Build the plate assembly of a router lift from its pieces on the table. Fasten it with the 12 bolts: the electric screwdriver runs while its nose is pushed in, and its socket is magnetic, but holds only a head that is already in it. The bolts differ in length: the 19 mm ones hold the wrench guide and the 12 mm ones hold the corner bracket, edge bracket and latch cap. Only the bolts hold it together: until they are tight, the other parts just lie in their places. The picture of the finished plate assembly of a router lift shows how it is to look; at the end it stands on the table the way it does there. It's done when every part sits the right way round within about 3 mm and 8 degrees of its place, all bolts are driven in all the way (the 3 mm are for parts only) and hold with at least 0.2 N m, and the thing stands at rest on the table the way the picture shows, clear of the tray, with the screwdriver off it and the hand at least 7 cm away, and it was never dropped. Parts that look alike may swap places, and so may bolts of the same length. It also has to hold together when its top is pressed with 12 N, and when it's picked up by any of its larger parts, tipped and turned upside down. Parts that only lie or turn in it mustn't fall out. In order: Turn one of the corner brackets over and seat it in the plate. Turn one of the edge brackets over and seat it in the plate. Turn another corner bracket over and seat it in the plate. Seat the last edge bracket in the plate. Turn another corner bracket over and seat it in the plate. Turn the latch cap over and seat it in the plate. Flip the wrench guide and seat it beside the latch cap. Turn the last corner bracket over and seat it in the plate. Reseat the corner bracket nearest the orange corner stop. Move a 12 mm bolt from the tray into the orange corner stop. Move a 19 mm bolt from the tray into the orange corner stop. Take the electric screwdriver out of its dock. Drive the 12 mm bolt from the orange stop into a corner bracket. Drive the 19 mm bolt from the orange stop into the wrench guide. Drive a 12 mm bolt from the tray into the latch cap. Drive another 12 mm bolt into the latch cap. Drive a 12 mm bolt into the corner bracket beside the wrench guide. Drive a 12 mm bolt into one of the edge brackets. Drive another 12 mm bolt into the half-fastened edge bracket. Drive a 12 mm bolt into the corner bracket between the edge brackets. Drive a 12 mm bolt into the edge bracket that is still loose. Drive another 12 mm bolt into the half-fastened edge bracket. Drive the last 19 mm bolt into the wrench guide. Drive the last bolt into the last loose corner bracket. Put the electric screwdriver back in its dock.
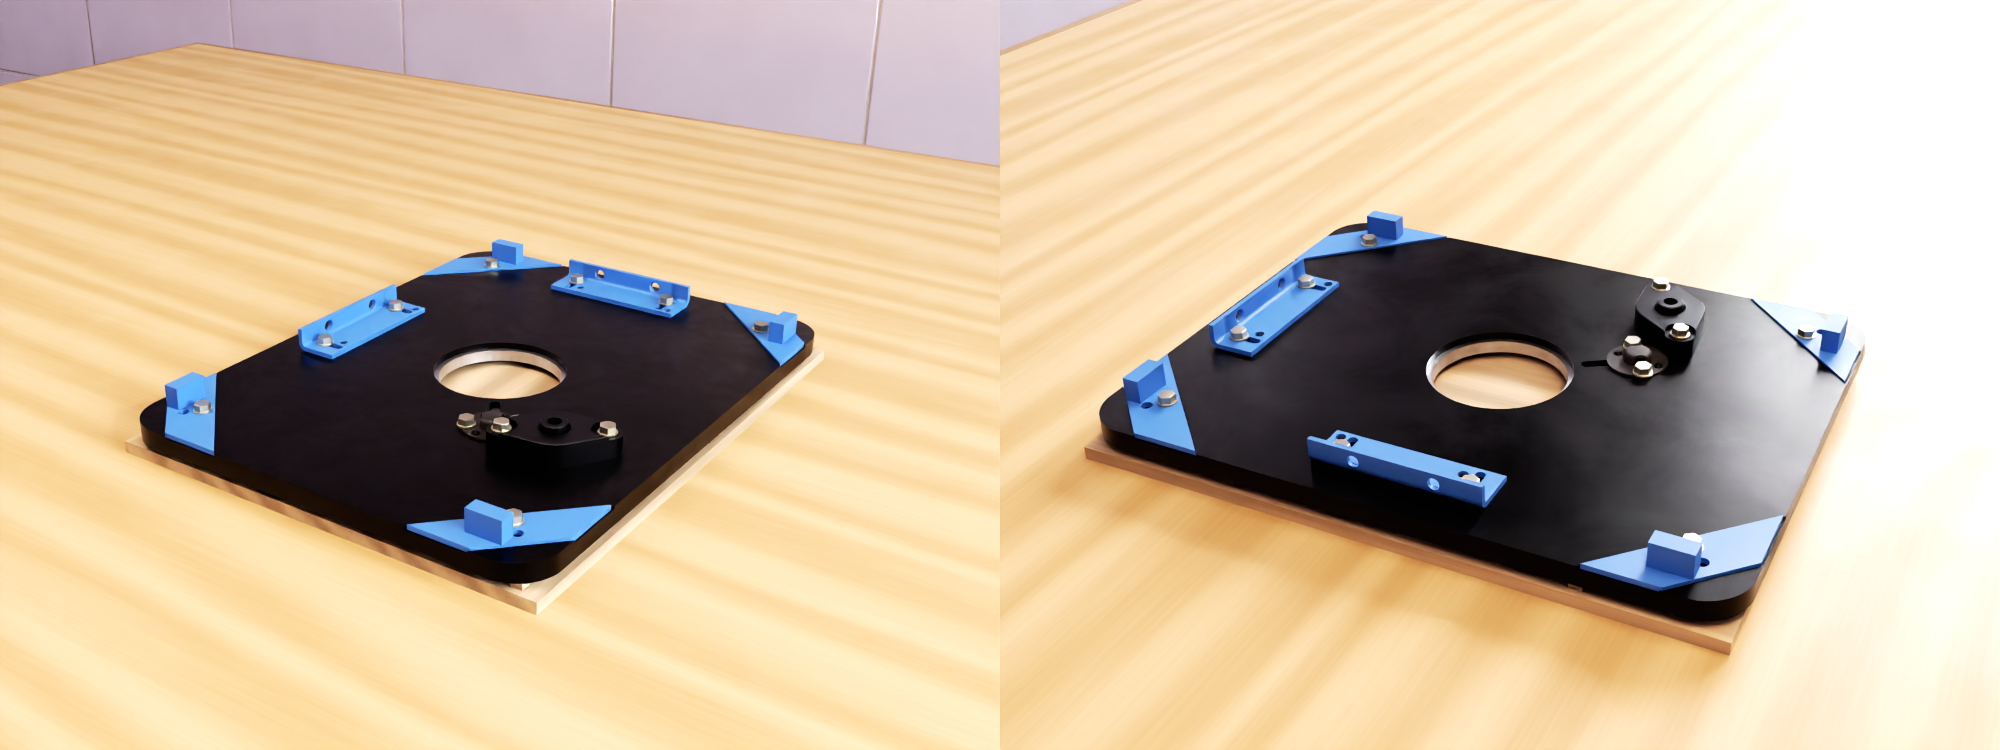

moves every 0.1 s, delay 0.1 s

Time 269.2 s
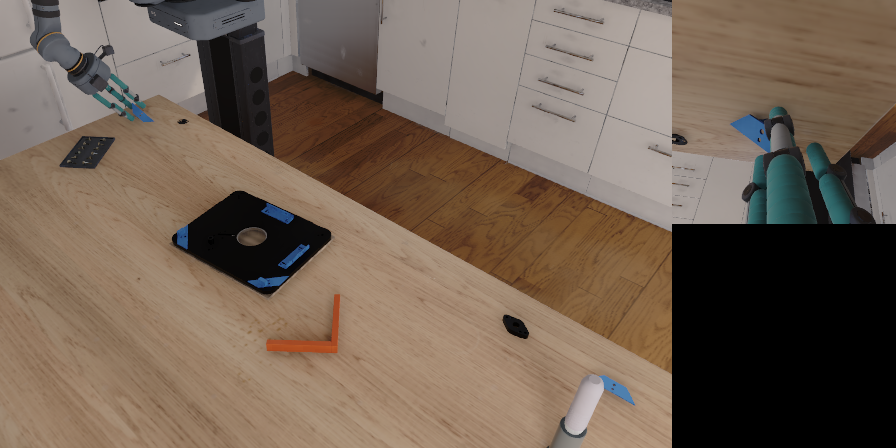C540 R351718641544583535413549495042e330601632

hold
hold
hold
R500499500
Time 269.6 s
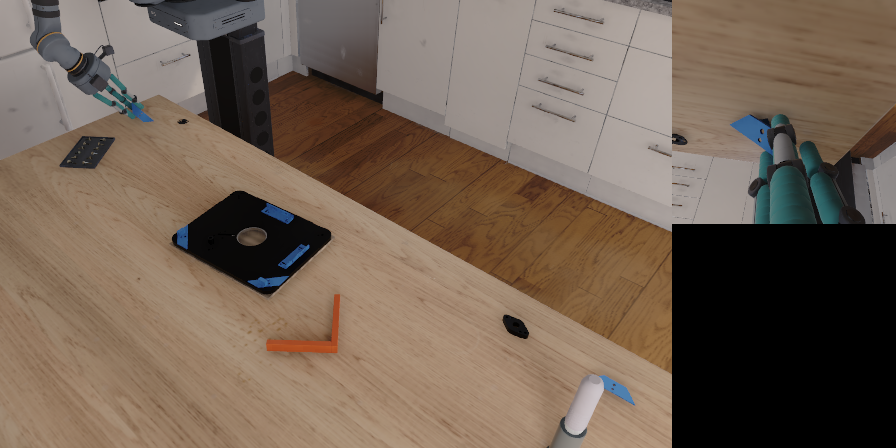C540 R351718641544583535413549495027e330601632

R500497500500500500496
R501496500
R501496500
hold
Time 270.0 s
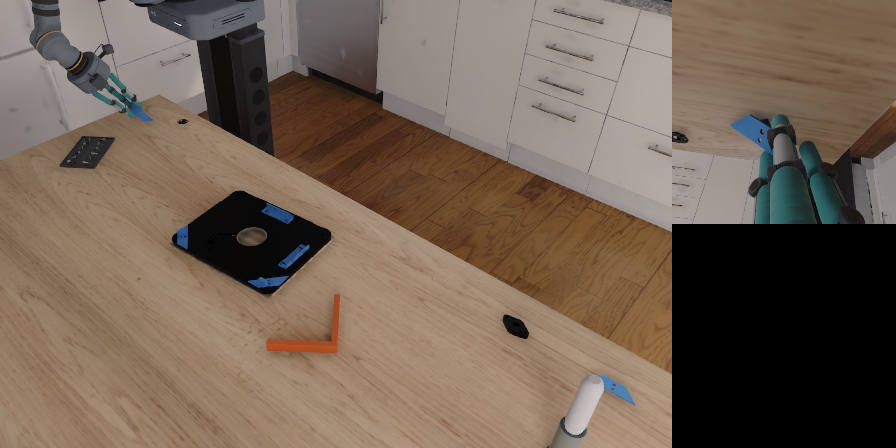C540 R351717641544583535413549495027e330600633

R500499500
hold
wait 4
R500499500500500501500
R500497500501499504500
